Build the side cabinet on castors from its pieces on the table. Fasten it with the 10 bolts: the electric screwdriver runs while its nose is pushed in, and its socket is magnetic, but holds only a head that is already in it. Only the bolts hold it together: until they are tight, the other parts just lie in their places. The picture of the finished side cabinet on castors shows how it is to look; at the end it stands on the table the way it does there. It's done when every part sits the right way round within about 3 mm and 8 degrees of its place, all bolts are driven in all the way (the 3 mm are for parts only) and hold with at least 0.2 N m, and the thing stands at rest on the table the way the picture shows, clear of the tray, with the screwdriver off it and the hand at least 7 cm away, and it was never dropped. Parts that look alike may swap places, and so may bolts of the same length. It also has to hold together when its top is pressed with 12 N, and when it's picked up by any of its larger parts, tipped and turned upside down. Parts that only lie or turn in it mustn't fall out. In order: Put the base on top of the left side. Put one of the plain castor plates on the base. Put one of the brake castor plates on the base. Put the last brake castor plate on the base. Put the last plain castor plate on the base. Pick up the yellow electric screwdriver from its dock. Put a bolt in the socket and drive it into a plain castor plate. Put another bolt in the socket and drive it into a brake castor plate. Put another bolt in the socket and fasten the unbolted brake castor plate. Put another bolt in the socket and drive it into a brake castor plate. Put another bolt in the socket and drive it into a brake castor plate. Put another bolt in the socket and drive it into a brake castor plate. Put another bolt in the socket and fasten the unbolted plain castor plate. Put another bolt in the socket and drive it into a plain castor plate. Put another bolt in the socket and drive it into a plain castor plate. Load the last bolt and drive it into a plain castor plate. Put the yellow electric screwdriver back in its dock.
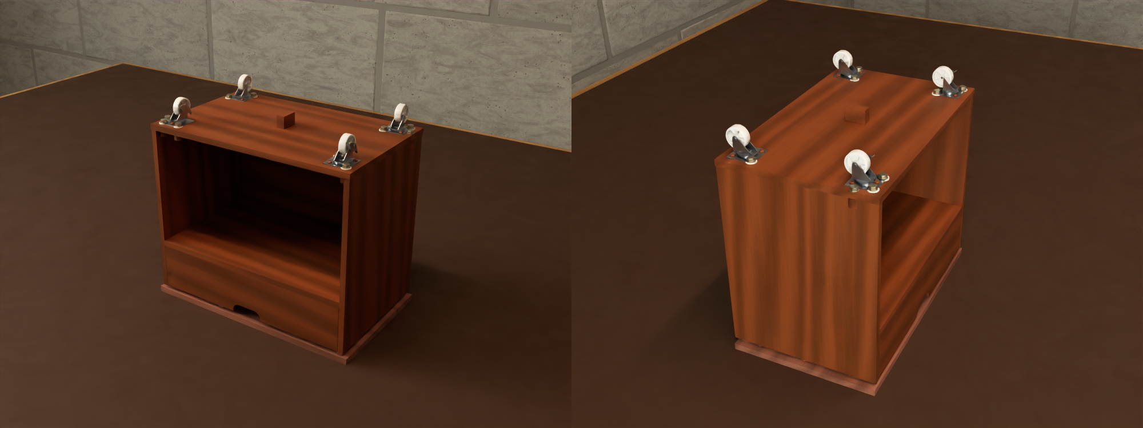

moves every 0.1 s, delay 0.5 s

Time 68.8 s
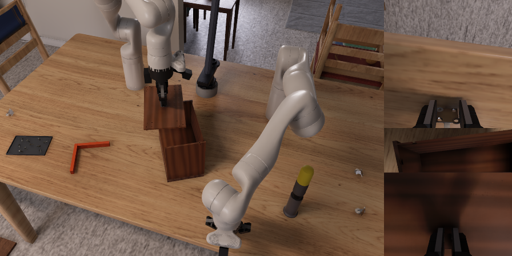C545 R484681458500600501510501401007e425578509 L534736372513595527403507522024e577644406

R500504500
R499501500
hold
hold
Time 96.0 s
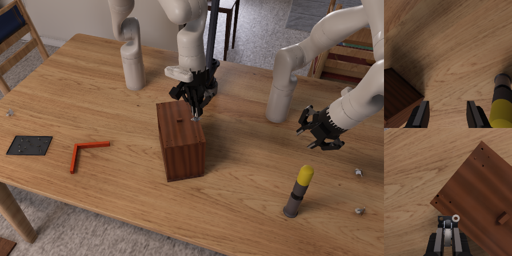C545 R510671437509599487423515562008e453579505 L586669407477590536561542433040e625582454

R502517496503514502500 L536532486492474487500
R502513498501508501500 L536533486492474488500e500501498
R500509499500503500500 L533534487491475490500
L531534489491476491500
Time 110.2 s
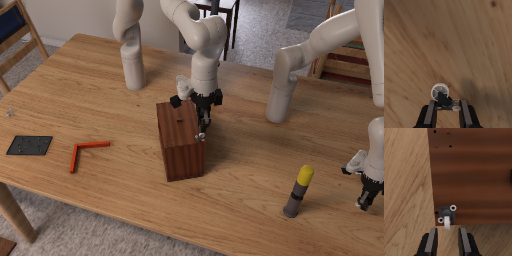C545 R513680431501600500489500599023e466590494 L643724389514599493571495570024e621586446

R486485509510527484500 L463469516501493510500
R485485508512526484500 L461470516502493510500
R485486508513525485500 L460472517502493510500
R484487509515525485500 L459473518502494510500
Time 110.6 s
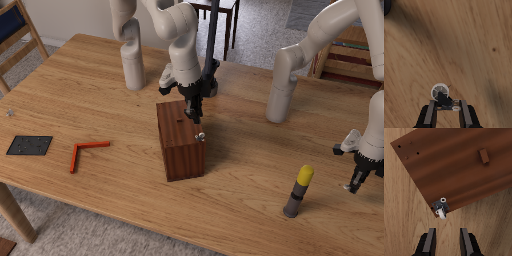C545 R510672433521598500528494596027e454582501 L629708395502600493564504577024e619577460

R483488509516524485500 L459474519503493510500
R483490509517523485500 L458476520503493511500
R485489510518521485500e479499506 L457478520503494511500
R487493510518520485500 L456479520503494510500
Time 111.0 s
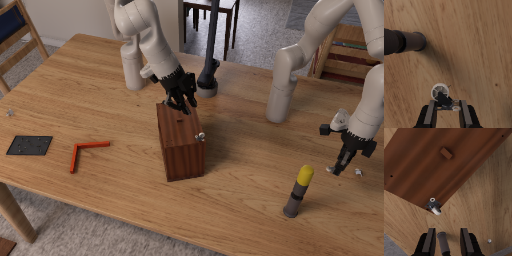C545 R504666437543590501559471575027e443577509 L613694401489599493554512583024e614571472

R489495510517517486500 L455479520503493510500
R494498508514512490500 L455481519504493510500
R496500504509507494500 L455483519504494510500
R499501502504503497500 L453485519504494510500
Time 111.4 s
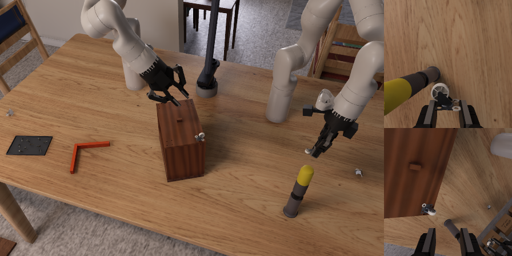C545 R497660441561579501572444541027e435574514 L596683409475597494543516589024e609567483

L453487521504494509500
L453488521504494509500
L454490521504494510500
L455493521505494510500
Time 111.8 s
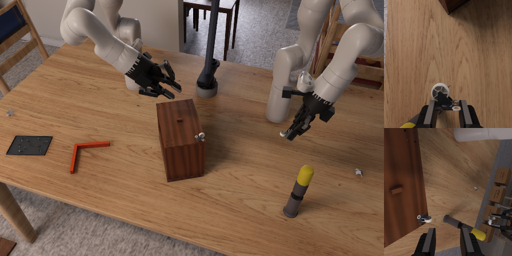C545 R492657444575566501566425506027e428574516 L576674418463593495532518593024e604565492

L455495520505494510500
L454497519505495509500
L453499518505495509500
L453502518505494510500
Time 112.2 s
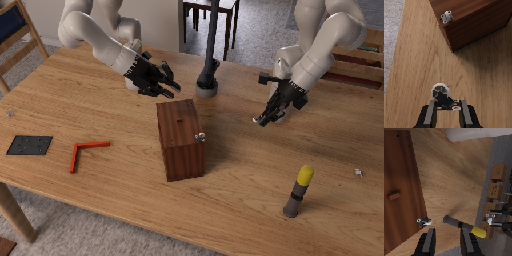C545 R492658445577564502564423502027e428574515 L556668426451587496521516597024e600564500

L454504519505494510500
L456505520505495509500
L460505519505495508500
L470505514503496506500
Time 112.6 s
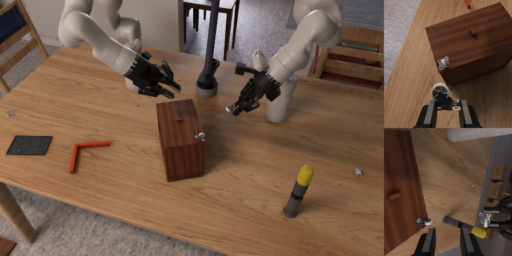C545 R492658445577564502564423502027e428574515 L536665434440580498510511599024e599564504

L482504508502498504500
L492502503
hold
hold
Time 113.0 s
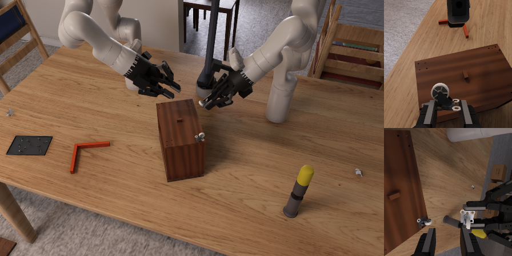C545 R492658445577564502564423502027e428574515 L516666442430571499502504600024e599564502

hold
hold
hold
hold
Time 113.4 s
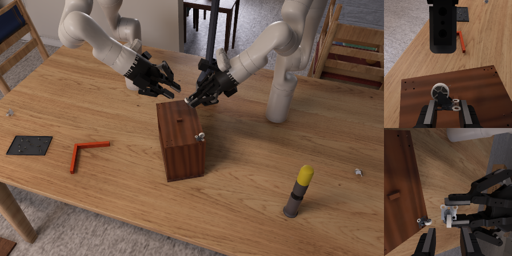C545 R492658445577564502564423502027e428574515 L507668446426567499498500600024e599564498

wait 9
R501500500
R503503500
R506506499500501500500
R510509499501501500500
R513511499501501500500
R513511500
R510508499500501500500
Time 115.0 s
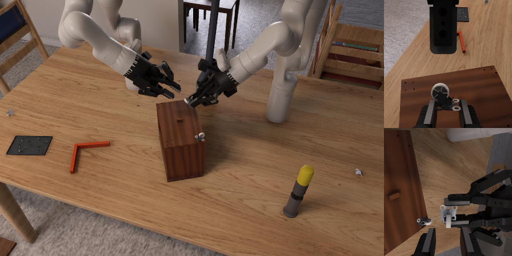C545 R492658445577564502564423502027e428574515 L507668446426567499498500600024e599564498

R507505500
R504504500
R502501500
R501500500
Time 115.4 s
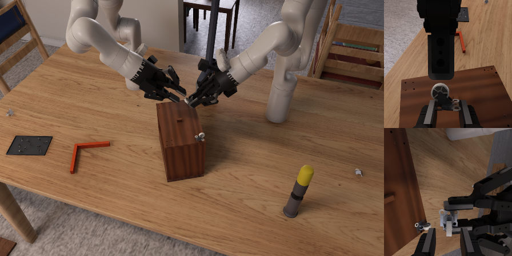C545 R497662444577564501564423500027e429575514 L507668446426567499498500600024e599564498

R501500500500500500480
R500500500
hold
hold
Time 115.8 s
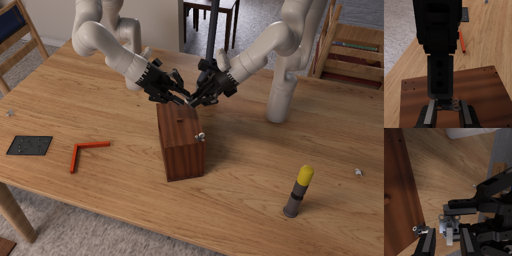C545 R499664444577564501564423500027e430575512 L507668446426567499498500600024e599564498

hold
hold
hold
hold
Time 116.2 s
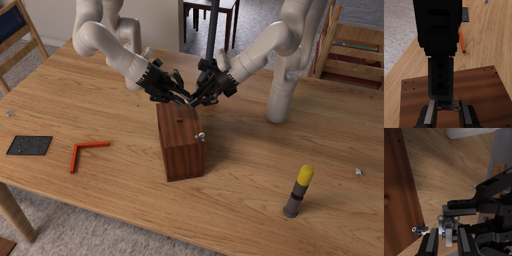C545 R500664444577564501564423500012e430575512 L507668446426567499498500600024e599564498

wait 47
L500500501500500500516
hold
hold
hold
L501499500
L504496500
R498498500 L509491500
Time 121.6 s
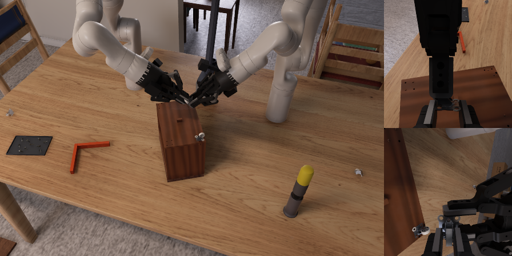C545 R499664444577564501564423500011e430575512 L507668446426567499498500600025e599564498

R494495500499499501500 L515485500
R489493500496497503500 L522483499499500500500
R486493503491492506500 L530484498497501498500
R484495507486487509500 L537487498496502496500e490502531
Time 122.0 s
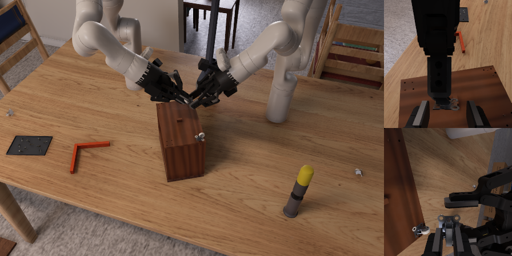C545 R499664444577564501564423500011e430575512 L507668447426567499498500600040e599564499

R484498511483482512500 L543492497494502495500
R486502514482479514500 L547498496493502493500
R489506516483477515500 L550503496492503493500
R490508518484477516500 L551506495492503492500
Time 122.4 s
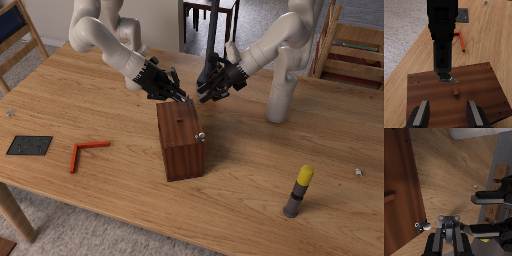C545 R496662445575566501566425505011e430574514 L515661447426567497498501600040e598564508

R491510518485476515500 L551508495492503492500
R492512517486475515500 L550510494493503492500
R492514517487474515500 L550512494493503492500
R494513517488474515500 L550514495493503491500
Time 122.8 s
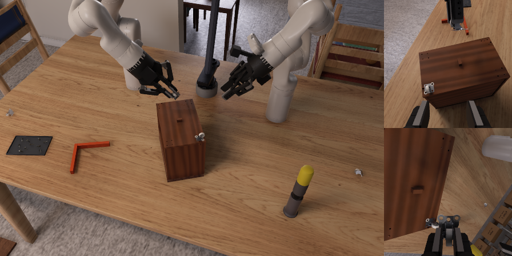C545 R489662449562578501571443542011e431571521 L534658445432572492501512599040e593565521

R495513516490474515500 L549516495493503491500
R495514516492473515500 L549518495493503491500
R495514515493472514500 L549520496493503491500
R494515514494472514500 L548521496493504491500
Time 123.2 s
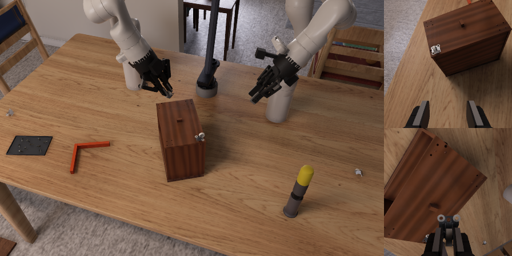C545 R486666456546589502561468573011e435569528 L553661444438577486506522597040e589566525

R495516512496473514500 L547522496494504491500
R496518510497476513500 L546522496494503490500
R498519507499482510500 L545522496494503490500
R500517504499488506500 L544523497494503491500
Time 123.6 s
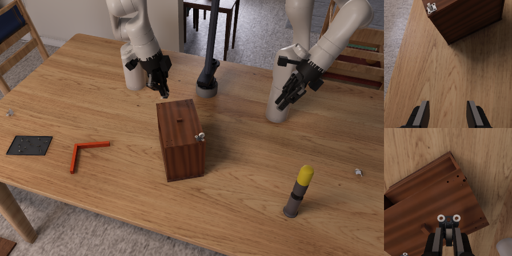C545 R483673464523597501525493597011e438567532 L577669442448583479514532594040e589565522

R500512502500494503500 L543524497494503491500
R500507501 L542524497495503491500
R500503500 L542523495495503490500
L540523495495503491500
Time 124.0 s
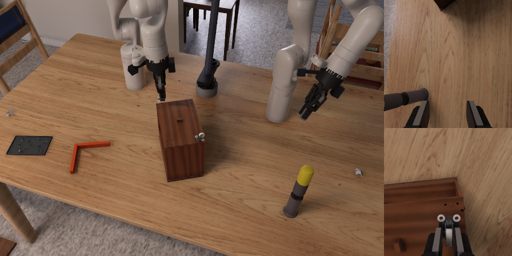C545 R480680468504600500488500599011e441568531 L597678440458587474524539589040e592564516

L537523496496502491500
L536523496496502491500
L534523496496502492500e524504482
L532522496496502493500
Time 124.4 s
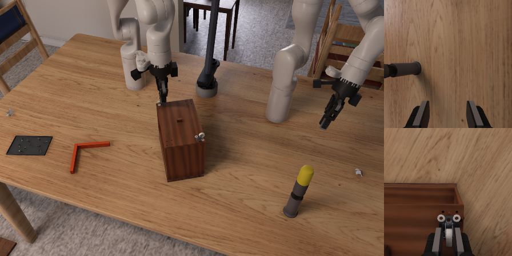C545 R481685469500600500480500598011e443568528 L616688439468589468534542584040e598564506

L529522496496503493500
L528522496497502492500
L526521495497502493500
L524519494497502493500
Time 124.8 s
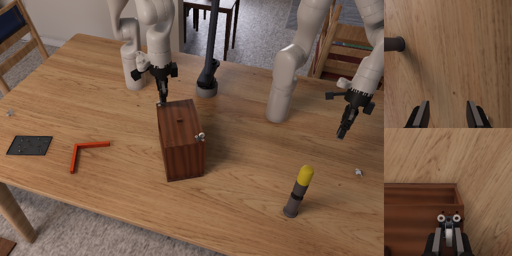C545 R481685469500600500480500598011e443568528 L630697438476591465542542580040e607565496

L523519495497502493500
L521518496497501494500
L518518496497501495500
L515517496498502495500
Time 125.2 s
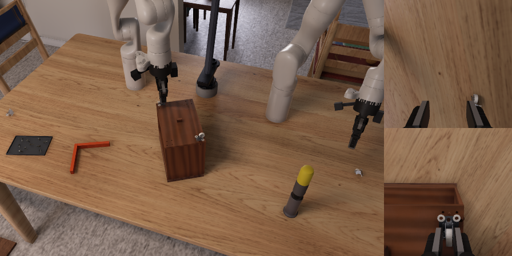C545 R480685469500600500480500598011e443568528 L644708436485591461550541576040e619568488

L512517496498502495500
L510514495498501496500
L506510497499500497500
L503505498499500498500
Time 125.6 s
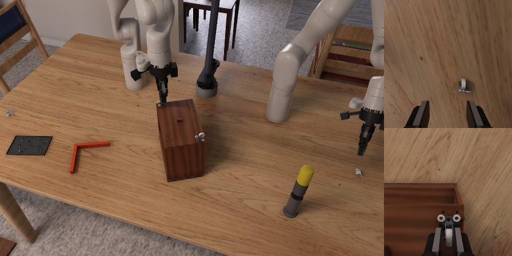C545 R481685469500600500480500598011e443568528 L654717435492590458556539573040e631572484

hold
L500501500
hold
L500500500
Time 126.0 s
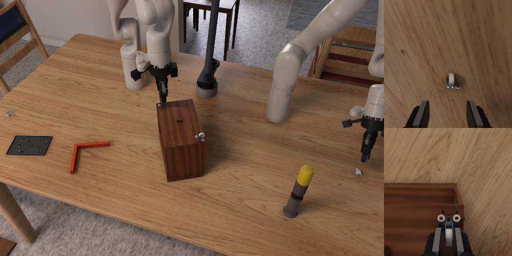C545 R481685469500600500480500598011e443568528 L659724433496590456560537571040e641577482

hold
hold
hold
hold
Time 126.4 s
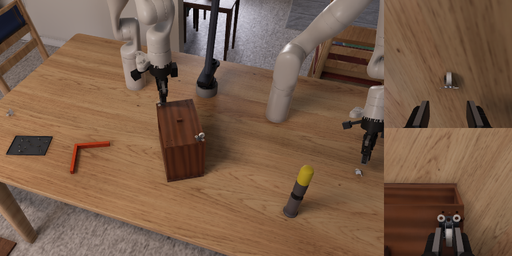C545 R481685469500600500480500598011e443568528 L660725433498590456561536571040e643578482

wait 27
R500501501 L500501499
R500502501500500501500 L500504498
R500504501 L499509496
R500506501500500502500 L500515494499500500500
R500507501 L501517493
R501506500 L501515494e517513492
R500505500 L500510494
L500508496
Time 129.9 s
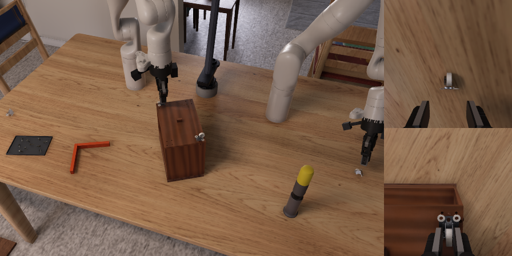C545 R481685469499600500480499598011e443569528 L660726432497590456561536571040e644578482

R500502501500500501500 L500504497
L500502499500501500500
R500501500500500500500
hold
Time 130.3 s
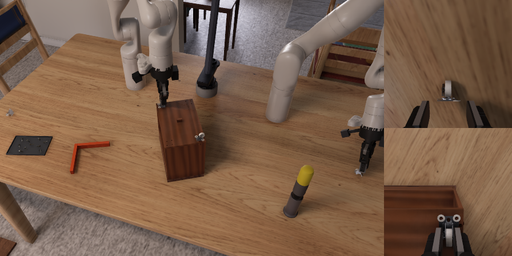C545 R481688470498600500480499598011e444569526 L660733429497589455561537570040e651583478

hold
L500500500
L500500500500500500478
hold
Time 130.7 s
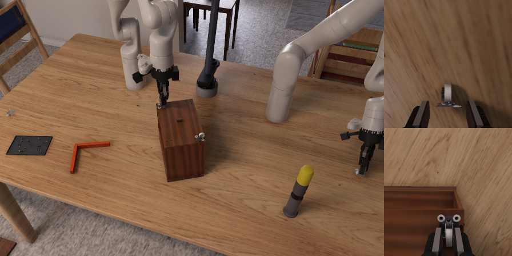C545 R480688470497600500480499598011e444569526 L660734429497589455561537570040e653585476

hold
hold
hold
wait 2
L500500500500500500490
